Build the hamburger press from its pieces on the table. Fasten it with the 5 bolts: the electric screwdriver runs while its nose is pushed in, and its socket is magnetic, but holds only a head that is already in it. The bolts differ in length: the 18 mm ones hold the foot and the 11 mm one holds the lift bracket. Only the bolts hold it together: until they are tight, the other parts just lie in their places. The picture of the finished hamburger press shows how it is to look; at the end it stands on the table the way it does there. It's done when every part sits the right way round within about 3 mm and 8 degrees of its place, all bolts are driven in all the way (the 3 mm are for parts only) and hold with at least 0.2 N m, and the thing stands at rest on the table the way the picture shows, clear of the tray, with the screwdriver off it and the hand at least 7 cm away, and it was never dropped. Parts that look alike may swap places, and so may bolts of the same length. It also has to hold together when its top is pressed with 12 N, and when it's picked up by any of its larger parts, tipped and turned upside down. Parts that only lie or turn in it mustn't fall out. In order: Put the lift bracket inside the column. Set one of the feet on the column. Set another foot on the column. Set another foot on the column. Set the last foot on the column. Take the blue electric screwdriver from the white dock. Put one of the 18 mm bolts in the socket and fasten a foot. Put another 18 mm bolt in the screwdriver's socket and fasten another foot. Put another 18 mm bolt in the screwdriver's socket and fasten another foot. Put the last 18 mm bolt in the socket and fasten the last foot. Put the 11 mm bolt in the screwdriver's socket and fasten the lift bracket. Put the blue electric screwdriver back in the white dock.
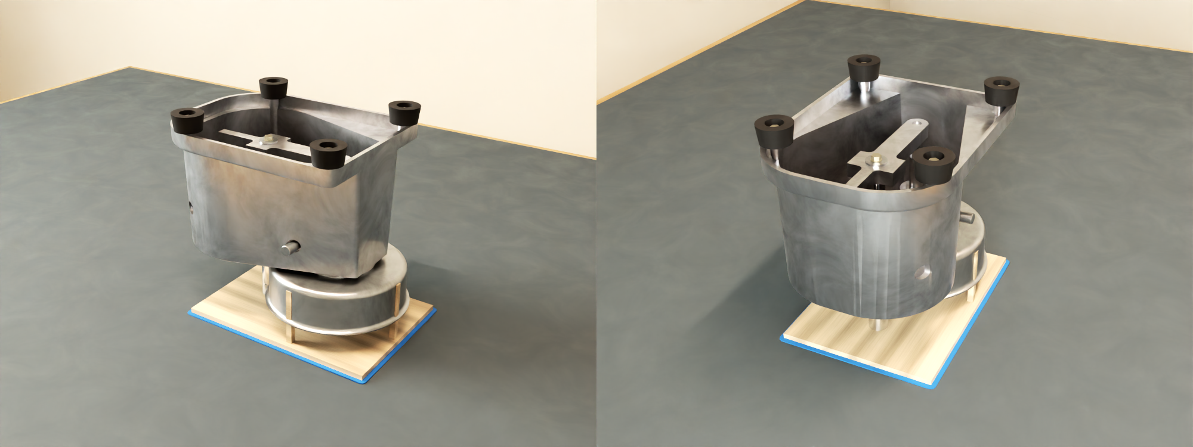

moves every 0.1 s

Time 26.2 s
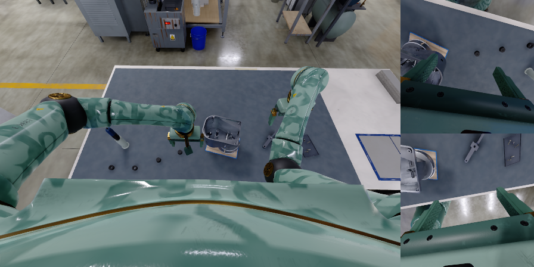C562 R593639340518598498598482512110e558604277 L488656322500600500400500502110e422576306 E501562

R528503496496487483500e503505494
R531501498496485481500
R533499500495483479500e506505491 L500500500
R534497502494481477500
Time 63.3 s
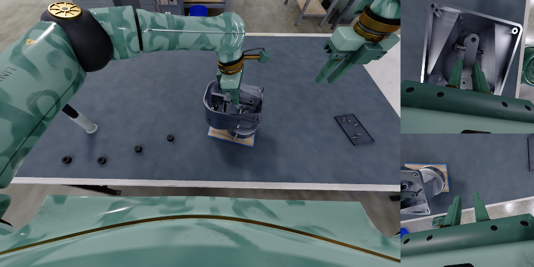C562 R590580338500600500600500498023e629541279 L534606342529595492473500404019e454539316 E501562

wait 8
L500500499
L500501499
L500502499499500500500
L500503500
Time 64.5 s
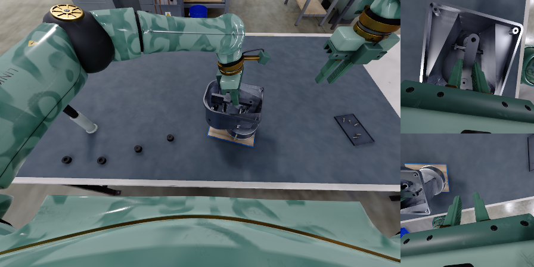C562 R590580338500600500600500498023e629541279 L534607342529595491473499404019e454539316 E501562

L500503500499499501500
L500503499
L500503499
L500503499
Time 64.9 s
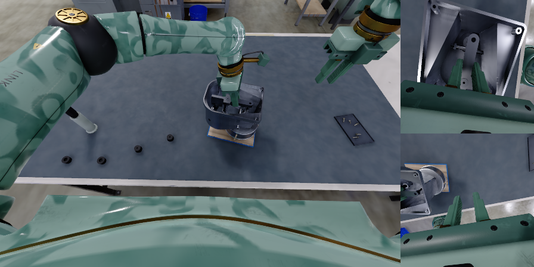C562 R590580338500600500600500498023e629541279 L535609342529595490474498404019e455540316 E501562

L500503500
L500504500
L500504499
L500503499
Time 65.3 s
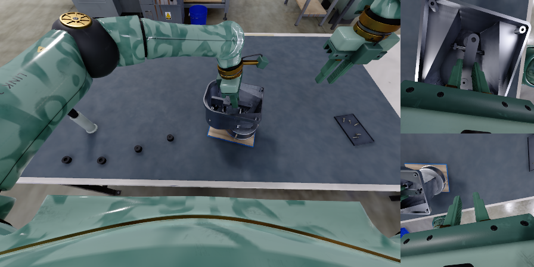C562 R590580338500600500600500498023e629541279 L535610342529595490474498404019e455542316 E501562

L500502499
hold
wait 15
L500501500500500499514
L500501500500500499509
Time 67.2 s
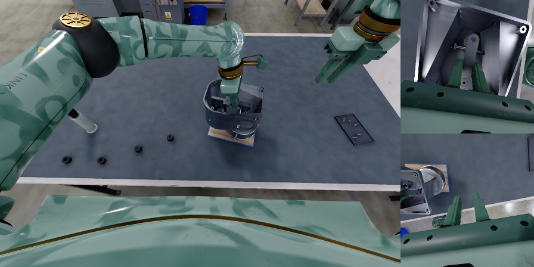C562 R590580338500600500600500498023e629541279 L535611342528595491474498404019e455542316 E501562

hold
L500499499
hold
hold
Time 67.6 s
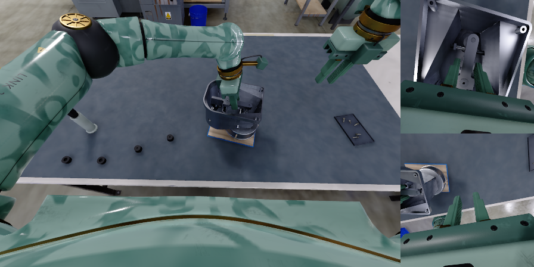C562 R590580338500600500600500498023e629541279 L535611342529595491474499404028e455542316 E501562

hold
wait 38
L499496500
L498491500
L497481500
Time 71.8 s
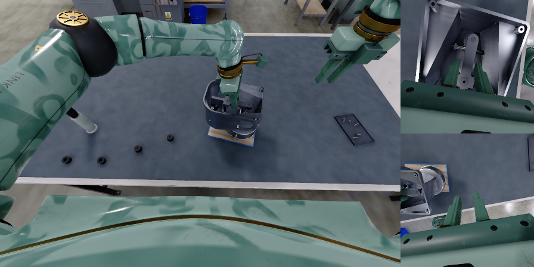C562 R590580338500600500600500498023e629541279 L534609342529595491474499404028e454541316 E501562

L496470501
L489462501501502501500
L480460499502505502503
L468467495502507503500
